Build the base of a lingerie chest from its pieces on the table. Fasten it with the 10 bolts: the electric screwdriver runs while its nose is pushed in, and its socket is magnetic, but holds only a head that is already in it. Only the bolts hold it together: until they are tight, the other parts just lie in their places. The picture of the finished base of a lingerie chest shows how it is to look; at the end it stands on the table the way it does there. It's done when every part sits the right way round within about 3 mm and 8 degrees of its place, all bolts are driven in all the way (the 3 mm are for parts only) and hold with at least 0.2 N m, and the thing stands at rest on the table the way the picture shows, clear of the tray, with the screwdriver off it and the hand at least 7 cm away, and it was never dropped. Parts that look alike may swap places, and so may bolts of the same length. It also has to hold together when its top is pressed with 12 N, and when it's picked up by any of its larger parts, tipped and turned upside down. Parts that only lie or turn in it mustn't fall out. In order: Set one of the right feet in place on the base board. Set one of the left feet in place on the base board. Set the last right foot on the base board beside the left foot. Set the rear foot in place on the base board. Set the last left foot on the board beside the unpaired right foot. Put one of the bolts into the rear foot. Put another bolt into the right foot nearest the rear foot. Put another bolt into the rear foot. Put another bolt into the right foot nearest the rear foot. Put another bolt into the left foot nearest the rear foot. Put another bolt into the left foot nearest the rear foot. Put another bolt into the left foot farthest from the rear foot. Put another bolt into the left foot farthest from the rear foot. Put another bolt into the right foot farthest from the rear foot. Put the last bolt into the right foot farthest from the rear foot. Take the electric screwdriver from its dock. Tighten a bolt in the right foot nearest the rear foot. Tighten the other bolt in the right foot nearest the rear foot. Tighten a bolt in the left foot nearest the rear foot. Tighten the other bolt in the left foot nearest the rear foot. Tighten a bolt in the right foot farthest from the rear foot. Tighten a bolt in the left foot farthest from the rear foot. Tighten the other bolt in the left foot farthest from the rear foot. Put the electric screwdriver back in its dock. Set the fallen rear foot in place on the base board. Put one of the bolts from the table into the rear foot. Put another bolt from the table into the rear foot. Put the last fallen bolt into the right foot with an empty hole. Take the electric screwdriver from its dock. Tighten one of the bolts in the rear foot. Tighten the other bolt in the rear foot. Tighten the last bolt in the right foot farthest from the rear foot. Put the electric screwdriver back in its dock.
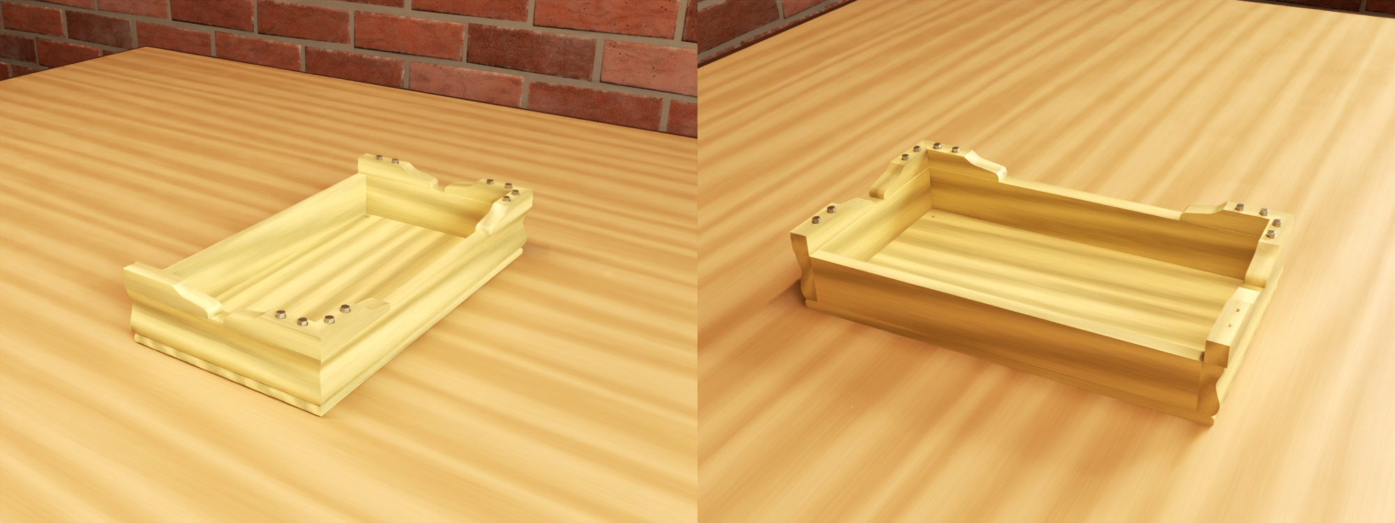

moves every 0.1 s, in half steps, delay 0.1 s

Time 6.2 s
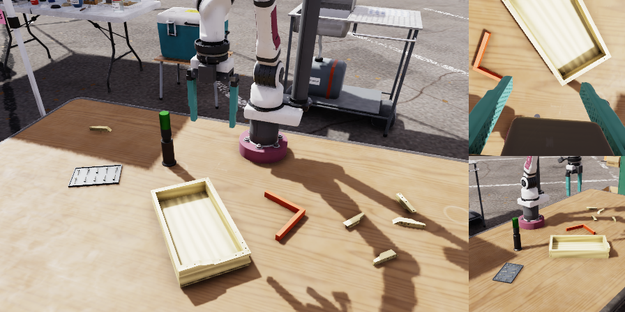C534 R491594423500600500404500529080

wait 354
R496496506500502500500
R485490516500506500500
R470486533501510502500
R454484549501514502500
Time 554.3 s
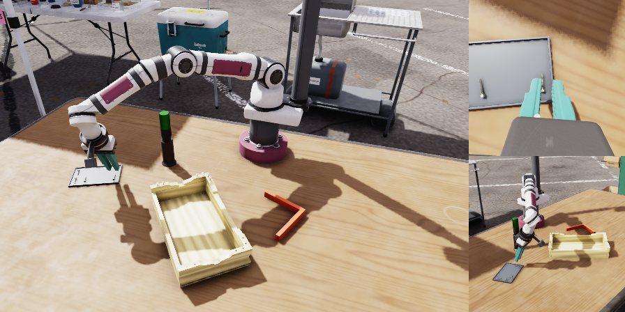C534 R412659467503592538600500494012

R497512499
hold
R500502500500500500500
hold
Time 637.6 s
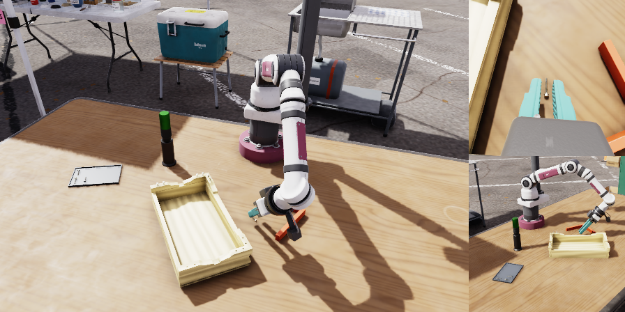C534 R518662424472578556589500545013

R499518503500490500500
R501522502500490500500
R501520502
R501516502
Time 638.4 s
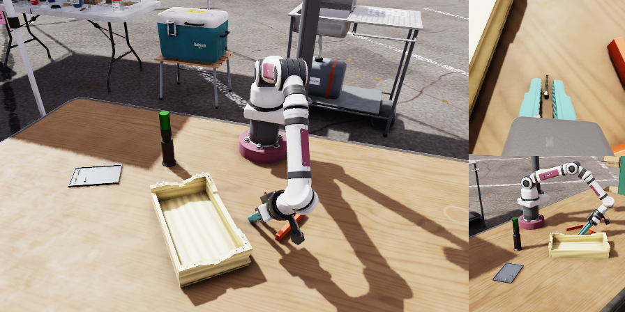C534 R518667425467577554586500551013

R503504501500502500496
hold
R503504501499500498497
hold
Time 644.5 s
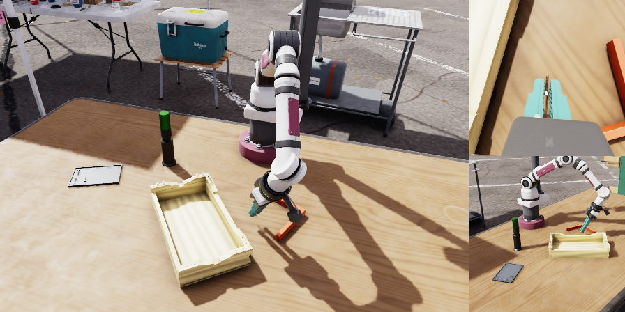C534 R517658420482591537584495554006

R484448435446494454500
R481454428445494455500
R478460423443492455500
R474472420441492458500
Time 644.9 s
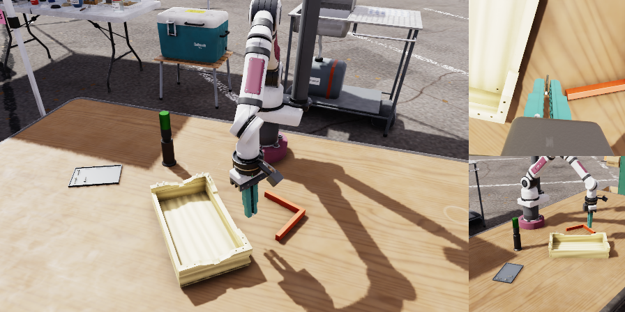C534 R514648407512599499579491560006

R471482417440494459500
R470494421441496462500
R471504430445496467500
R478512446454498474500
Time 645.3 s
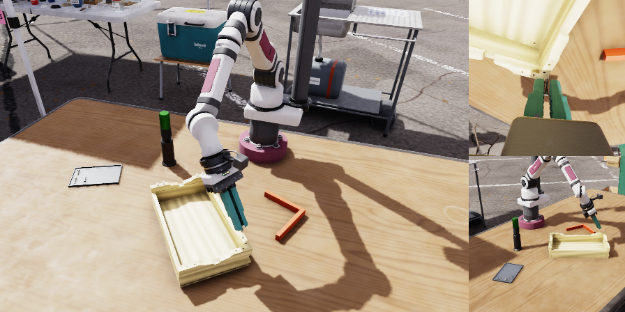C534 R508645391538585462575496566006

R485516461465498481500
R493516477481500488500
R498512490492500495500
hold
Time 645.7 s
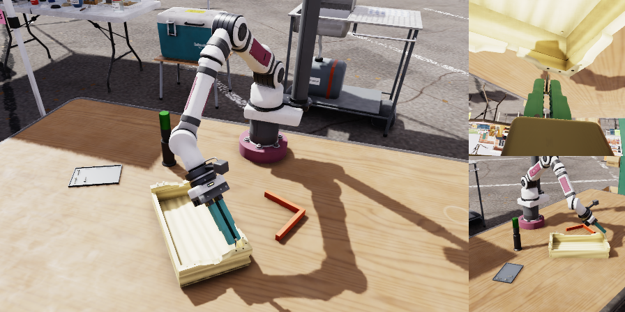C534 R505648384547571447574501567006

R502504499
hold
hold
hold
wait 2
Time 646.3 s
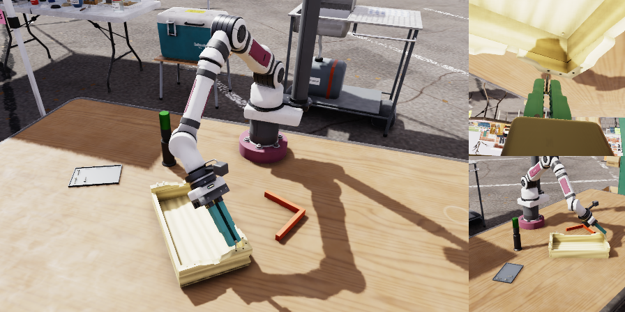C534 R505648384547570447574501568006

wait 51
R501504502498500501500
R501506502
R501506502
R500504500
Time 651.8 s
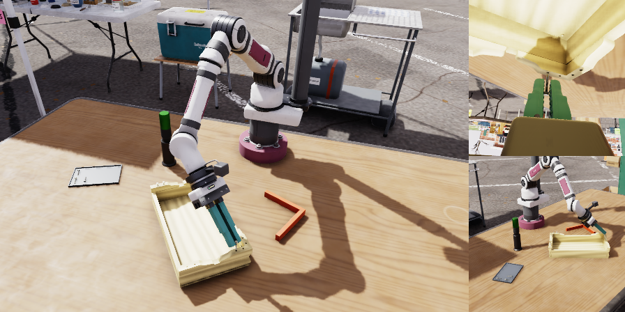C534 R505649384547570446574502568006

R502504499
hold
hold
R499502503
R498502501
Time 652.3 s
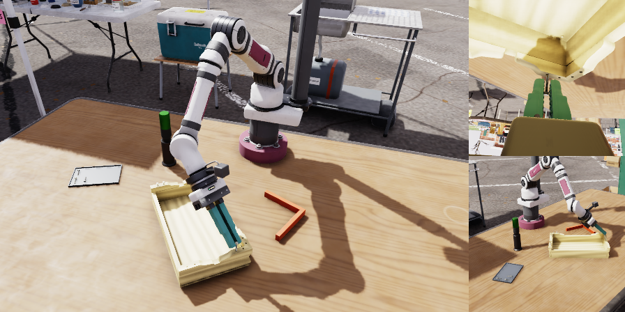C534 R505650384547570446574502568006

hold
R499500498
R499502498
R500504500
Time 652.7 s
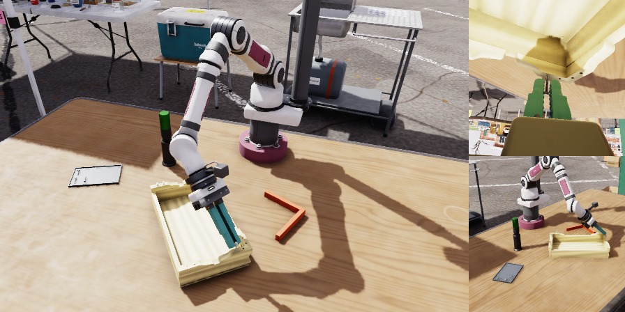C534 R505650384547570446574502568006

hold
hold
hold
hold
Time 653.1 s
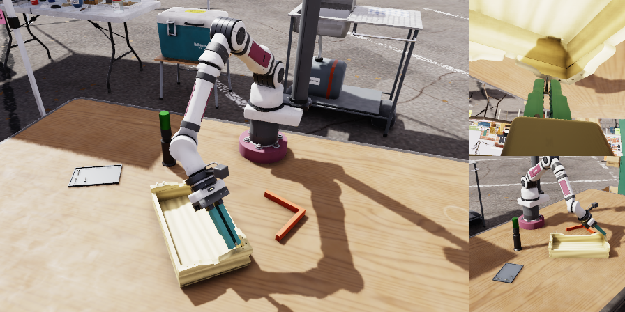C534 R505650384547570446574502568006

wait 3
R500502500
R500504500
R500504500
R500504500500500500505
hold
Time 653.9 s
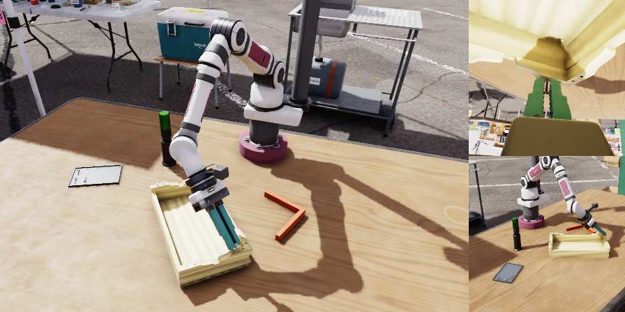C534 R505651384547570446574502568006

hold
hold
hold
hold
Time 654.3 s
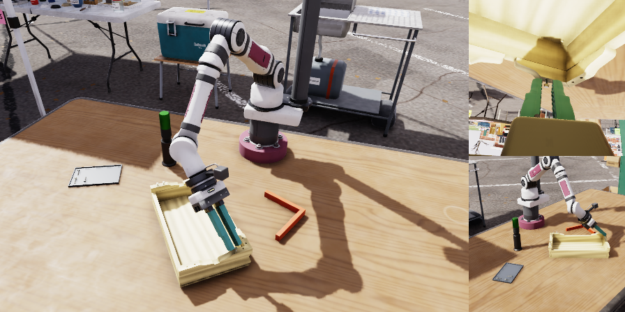C534 R505651384547570446574502568011

hold
hold
hold
hold
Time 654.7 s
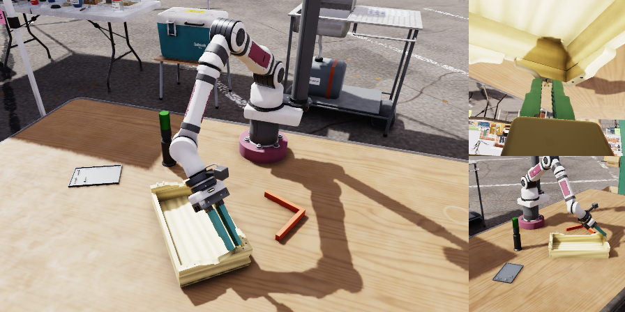C534 R505651384547570446574502568011

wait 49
R500494500
R497486503
R486476509504502500500
R475470518508502504504
R456468531513504506500
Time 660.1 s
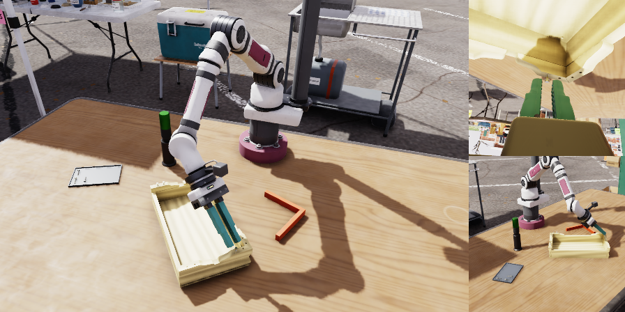C534 R504649385547571447574501567011

R438472545515506507500
R420478554520508507500
R412486556521510509497
R409494560523510511500
